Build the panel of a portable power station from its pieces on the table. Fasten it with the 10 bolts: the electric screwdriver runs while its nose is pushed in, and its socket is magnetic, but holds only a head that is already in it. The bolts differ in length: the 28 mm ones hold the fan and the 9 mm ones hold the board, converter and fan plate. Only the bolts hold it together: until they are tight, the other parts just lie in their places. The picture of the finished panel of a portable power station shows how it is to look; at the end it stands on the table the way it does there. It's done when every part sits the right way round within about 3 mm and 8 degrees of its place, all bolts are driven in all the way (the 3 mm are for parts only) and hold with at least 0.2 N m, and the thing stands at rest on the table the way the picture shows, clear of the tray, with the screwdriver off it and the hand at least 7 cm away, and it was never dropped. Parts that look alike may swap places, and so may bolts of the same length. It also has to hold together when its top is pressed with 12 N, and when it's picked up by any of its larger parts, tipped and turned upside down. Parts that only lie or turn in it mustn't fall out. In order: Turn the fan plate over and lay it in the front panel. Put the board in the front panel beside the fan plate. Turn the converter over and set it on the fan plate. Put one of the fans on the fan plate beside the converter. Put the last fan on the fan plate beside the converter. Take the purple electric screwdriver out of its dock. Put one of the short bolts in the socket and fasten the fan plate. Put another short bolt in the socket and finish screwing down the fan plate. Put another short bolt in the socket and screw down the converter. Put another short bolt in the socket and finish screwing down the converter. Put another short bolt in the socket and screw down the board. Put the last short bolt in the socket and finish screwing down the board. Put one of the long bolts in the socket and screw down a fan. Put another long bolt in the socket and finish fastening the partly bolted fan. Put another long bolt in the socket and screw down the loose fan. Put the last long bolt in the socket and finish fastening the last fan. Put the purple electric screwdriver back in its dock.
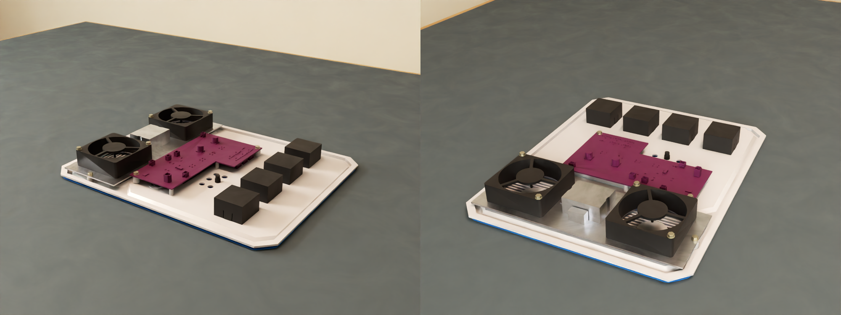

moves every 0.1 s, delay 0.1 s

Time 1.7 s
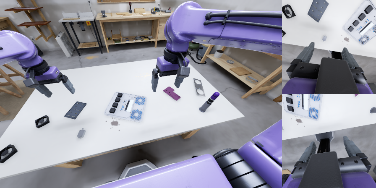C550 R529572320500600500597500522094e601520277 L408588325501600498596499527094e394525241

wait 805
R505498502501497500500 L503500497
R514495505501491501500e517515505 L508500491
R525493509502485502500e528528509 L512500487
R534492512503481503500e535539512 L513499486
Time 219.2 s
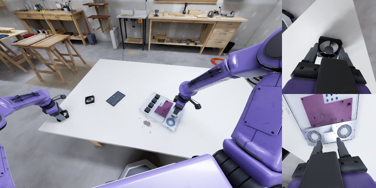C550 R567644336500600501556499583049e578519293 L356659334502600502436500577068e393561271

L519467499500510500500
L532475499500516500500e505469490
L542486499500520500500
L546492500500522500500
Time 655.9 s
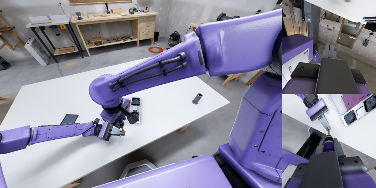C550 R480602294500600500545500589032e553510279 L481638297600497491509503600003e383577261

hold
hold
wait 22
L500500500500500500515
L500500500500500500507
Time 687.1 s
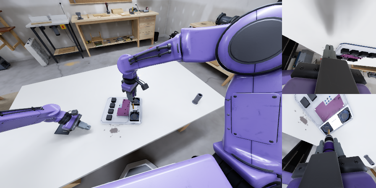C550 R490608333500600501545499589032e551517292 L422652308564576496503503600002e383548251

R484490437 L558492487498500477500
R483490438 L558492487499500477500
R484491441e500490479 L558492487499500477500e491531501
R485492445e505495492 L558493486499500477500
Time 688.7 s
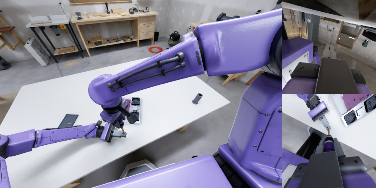C550 R480602294501600500544500590032e552510279 L482644296600498491509503600002e383584260

hold
L500500500
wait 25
L499498500
L497496501
L496493501
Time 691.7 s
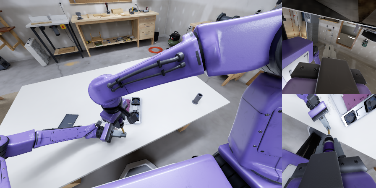C550 R480602294501600500544500590032e552510279 L482644296600497491509503600002e383584260

L497493501
L498494501
L499495500
hold
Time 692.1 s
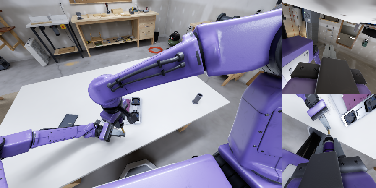C550 R480602294501600500544500590032e552510279 L480642297600498491509503600002e382582259

hold
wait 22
L500499500500500500509
L501497500
L501495500
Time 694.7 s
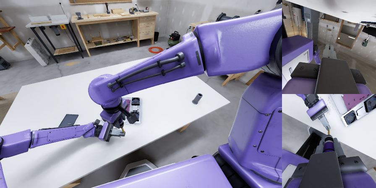C550 R480602294501600500544500590032e552510279 L480641297600497491509503600002e382582259

L501494500500500500509
L500494500
L500493500
L500491500
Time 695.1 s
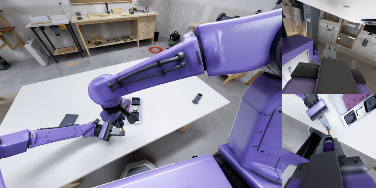C550 R480602294500600500544500590032e552510279 L480639297600498492509504600003e381581258

L500491500500501500509
L501493500
L501495500500500499500
L501498500
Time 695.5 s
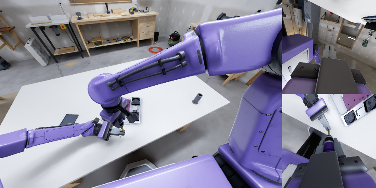C550 R480602294501600500544499590032e552510279 L480637297600499491509504599003e381579258

L500501500
L500504500
R501502499
hold
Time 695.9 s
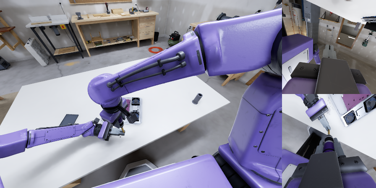C550 R480602294500600500544499590032e552510279 L480638297600498491509503600003e381580258

hold
hold
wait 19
L500500500500500500514
L500500500500500500507
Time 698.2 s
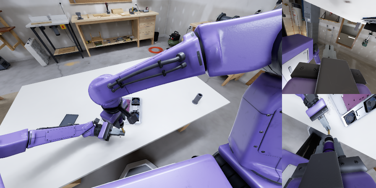C550 R480602294500600501544499590032e552510279 L480638297600498491509503600003e381580258

hold
hold
L499501500
L498503500
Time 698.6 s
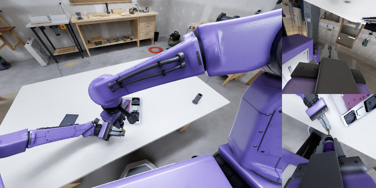C550 R480602294501600500544500590032e552510279 L480638297600498491509503600009e381580258

L494504500
L490504500
R500499504 L482503502
R501501512 L475502503500500501500
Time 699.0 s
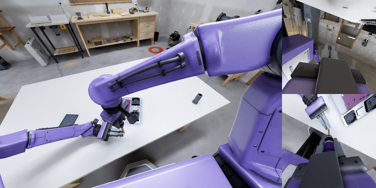C550 R480602294500600500544500590032e552510279 L478639297600498491509504600009e381581258

R502503525e502506514 L467502506501500505500
R504505538 L462503508501500512500
R505505549 L458505511501499518500
R506506555 L456507512501499522500
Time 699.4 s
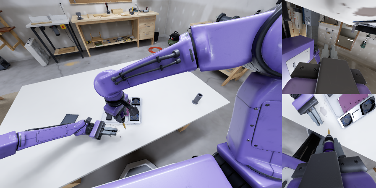C550 R481604304500600500544500590032e553512283 L466641299599506492508503600009e379577254

R505506558 L456508511501499523500
R505507559e498520527 L455507511501499523500
R505507560 L455507511501499523500
R505508560 L455507512501499524500e500476490
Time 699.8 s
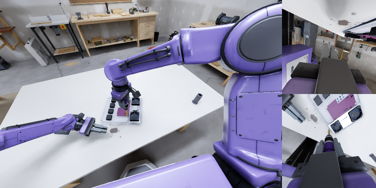C550 R482606324501600499544500590032e552518292 L450643303594533494505504600009e376567249

R506507560 L455507512501499524500
R505507559 L454506512501499524500
R505506556 L453506512501499524500
R504507550 L453506512501499524500
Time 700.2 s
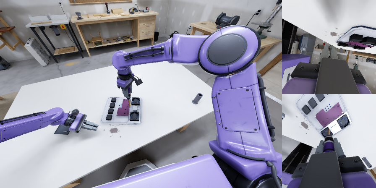C550 R484609345501600499544500590032e550526301 L434645306581558495502505600009e377559245

R503509538 L453506512501499524500
R502512524 L453506512501499524500
R501512511 L453505512501499524500e512479508
L452504512501499524500
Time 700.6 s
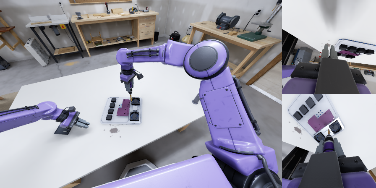C550 R485613358501600500544500590032e546535307 L417648310562578497500504600009e380550246

L451504512501499524500
L451504511501499524500
L451504511501499524500
L451503512501499524500
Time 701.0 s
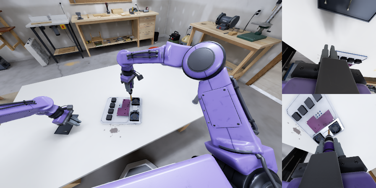C550 R485615359500600500544500590032e546536308 L400649314538593498497503600009e385544250

L451503512501499524500e518488517
L451503511501499524500
L455506510501499522500
L460511510501499519500
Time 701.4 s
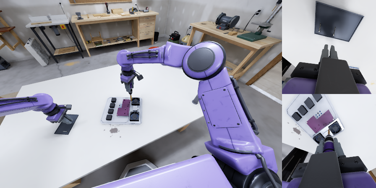C550 R485615358500600500544500590032e546536308 L382651318511599499495501600009e391539256

L472517507501499514500
L485521505
L495519501501500504500
hold
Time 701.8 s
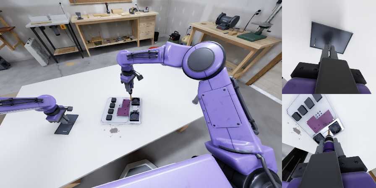C550 R485615358500600500544500590032e546536307 L373657321496600500494500600009e395541263

hold
hold
hold
L500500500
hold
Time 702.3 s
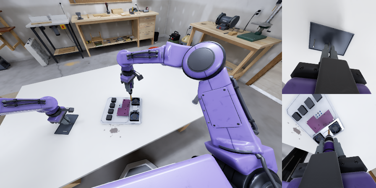C550 R485615358500600500544500590032e546536308 L373658321495600501494499600009e396542264

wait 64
R500501500
R500504500
R500506500
R500506500
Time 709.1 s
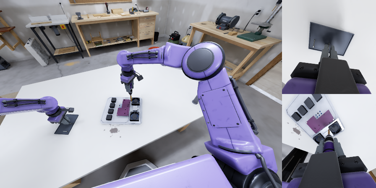C550 R485616359500600500544500590032e546536308 L373659321495600501494499600009e396542265

R500504500
R500503500
hold
hold
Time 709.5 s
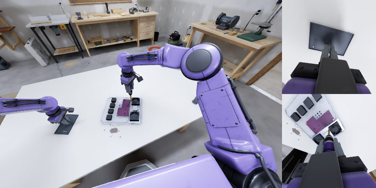C550 R485618359500600500544500590032e545537308 L373659321495600501494499600009e396542264

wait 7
R500501500
R500503500
hold
hold
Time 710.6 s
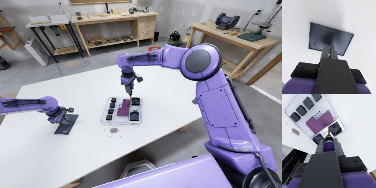C550 R485619359500600500544500590032e545537308 L373659321495600501494499600009e396542265

hold
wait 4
R501500499
R501503499
R500505499
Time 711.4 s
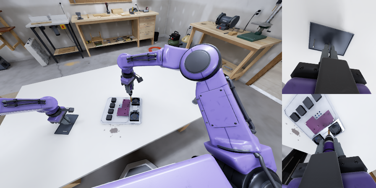C550 R485619359500600500544500590032e545537308 L373659321495600501494499600009e396542264

R500506500
R500506500
R500506500
R500506500
